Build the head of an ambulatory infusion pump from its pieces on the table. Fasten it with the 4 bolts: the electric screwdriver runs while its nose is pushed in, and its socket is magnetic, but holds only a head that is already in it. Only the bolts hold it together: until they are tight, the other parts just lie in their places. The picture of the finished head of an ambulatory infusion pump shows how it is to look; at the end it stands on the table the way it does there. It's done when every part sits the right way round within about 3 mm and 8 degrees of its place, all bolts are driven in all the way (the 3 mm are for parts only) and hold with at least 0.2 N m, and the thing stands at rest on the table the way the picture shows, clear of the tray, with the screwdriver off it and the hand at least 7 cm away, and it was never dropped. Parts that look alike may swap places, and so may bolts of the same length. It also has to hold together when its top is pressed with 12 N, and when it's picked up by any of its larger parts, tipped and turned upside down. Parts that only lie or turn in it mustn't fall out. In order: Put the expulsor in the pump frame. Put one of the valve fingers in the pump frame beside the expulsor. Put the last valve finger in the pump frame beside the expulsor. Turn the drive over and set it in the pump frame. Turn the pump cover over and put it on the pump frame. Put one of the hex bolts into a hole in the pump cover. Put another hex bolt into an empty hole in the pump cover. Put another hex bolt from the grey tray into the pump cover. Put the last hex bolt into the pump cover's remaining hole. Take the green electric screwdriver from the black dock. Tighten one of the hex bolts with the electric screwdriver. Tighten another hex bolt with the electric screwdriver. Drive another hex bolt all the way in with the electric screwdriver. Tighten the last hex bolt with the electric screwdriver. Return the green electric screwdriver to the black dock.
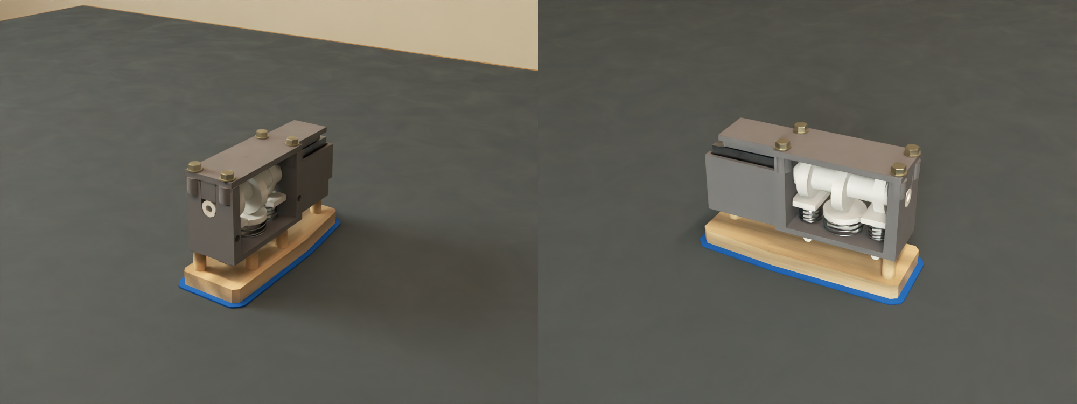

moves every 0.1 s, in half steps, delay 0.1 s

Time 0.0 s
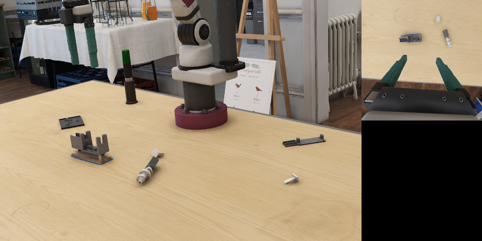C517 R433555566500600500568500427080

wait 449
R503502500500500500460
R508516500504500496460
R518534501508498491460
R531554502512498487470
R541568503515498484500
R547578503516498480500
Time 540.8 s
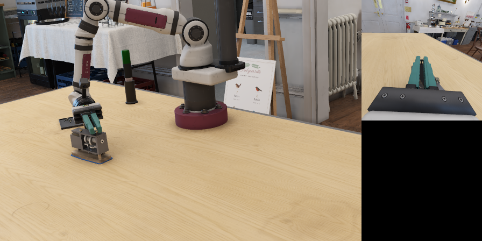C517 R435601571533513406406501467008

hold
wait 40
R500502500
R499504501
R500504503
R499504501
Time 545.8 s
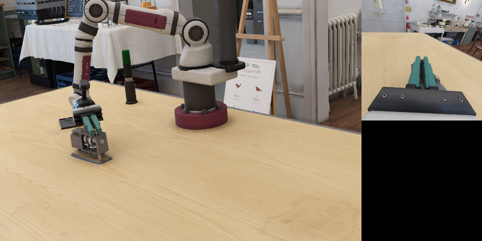C517 R434602571533512406406501467023

hold
hold
hold
hold
hold
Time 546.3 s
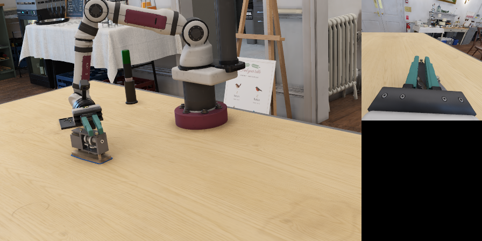C517 R434602571533512406406501467015

hold
hold
hold
hold
hold
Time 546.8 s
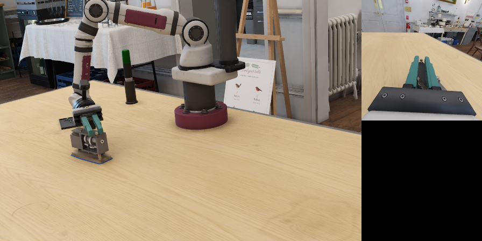C517 R434602571533512406406501467015

hold
hold
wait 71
R500490503
R497474509
R494468524502492510500
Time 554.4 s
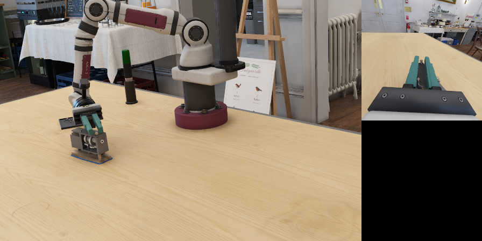C517 R434600572533513406406501467015

R493474548507482525500
R490488570511472538503
R487504581514466543500
R483516588516462545500
R479520596519462545496
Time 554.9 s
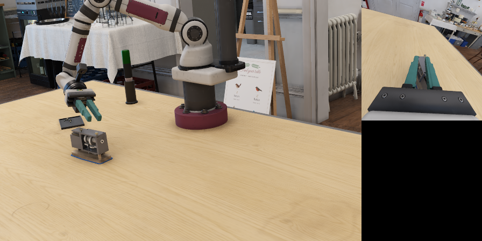C517 R430599593548537421423474441018

R475520597519460545500
R471518593518458542500
R465518590518456539500
R459518591518454539500
R457522594517452538500
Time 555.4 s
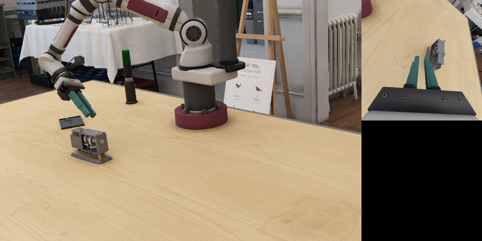C517 R421603614554563445459463417013

R458528595515450536500
R458532598515450536500
R460532599514450535500
R458530601514448532500
R458528601515448531500
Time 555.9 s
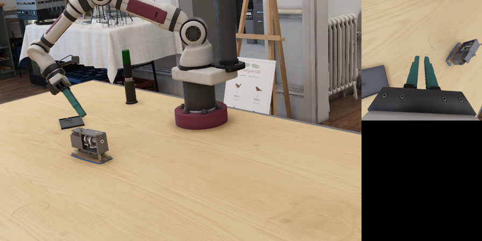C517 R409610640549584477511468406013

R454522599515448528500
R448514599517446526500
R443508600519444523500
R438506598521444522500
R441508593519448518500
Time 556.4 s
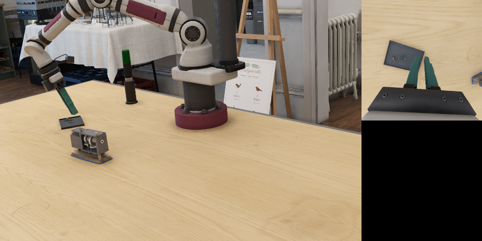C517 R395613665532594509559487420013

R446514584519452515500
R463524564515464511500
R480532533507480507500
R493528510
hold
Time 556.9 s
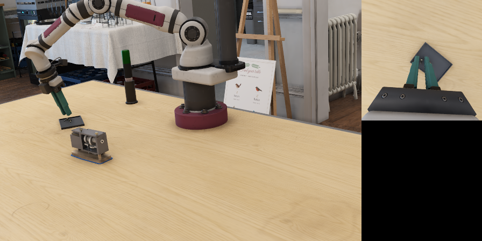C517 R387619677521595523578498438013

R500504500501500501500
hold
hold
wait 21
R500502500
R501508501
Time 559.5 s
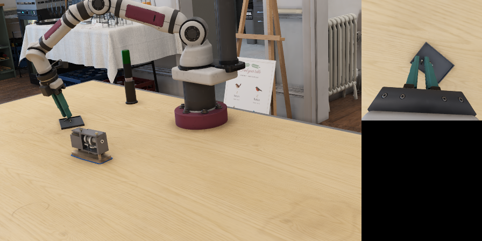C517 R387620677520595524578499438013

R501514501
R503512500
R503508500
hold
hold
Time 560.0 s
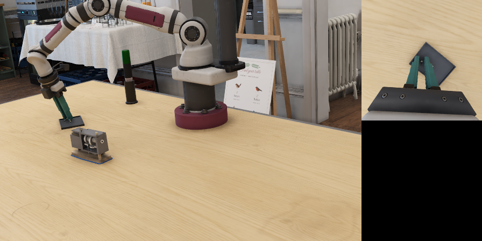C517 R388622678520595524578499438013

R500500500500500500487
hold
hold
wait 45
R500498500
R500482497503498500500
